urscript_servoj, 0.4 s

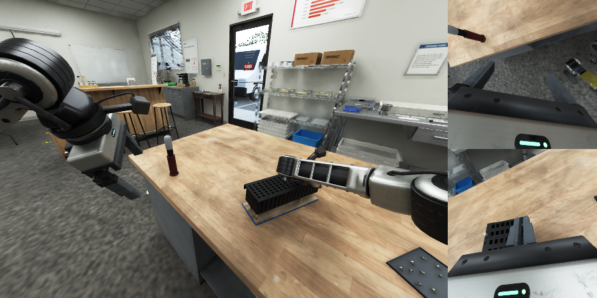R joints 89 10 -113 57 -141 87 111, 666 -222 129, 55 -70 -45, -79 -61 -1, 6. L joints 98 77 -61 135 -84 102 -2, 347 281 289, 42 0 -91, -78 -51 -36, 108. Torso joints 337. Base. Camera 128 23 481, 87 22 -45, 24 -97 0
servoj([1.5488, 0.1709, -1.9687, 0.9912, -2.4558, 1.5207, 1.9394]) # right
rq_move(241) # right
servoj([1.7131, 1.3410, -1.0621, 2.3497, -1.4575, 1.7728, -0.0280]) # left
rq_move(5) # left
set_torso([0.337])
set_base([0.000, 0.000, 0.0000])

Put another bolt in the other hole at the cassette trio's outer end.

servoj([1.5407, 0.1605, -1.9668, 0.9571, -2.4488, 1.5053, 1.9240]) # right
rq_move(255) # right
servoj([1.7129, 1.3381, -1.0629, 2.3475, -1.4588, 1.7737, -0.0278]) # left
set_base([0.000, 0.000, -0.0004])
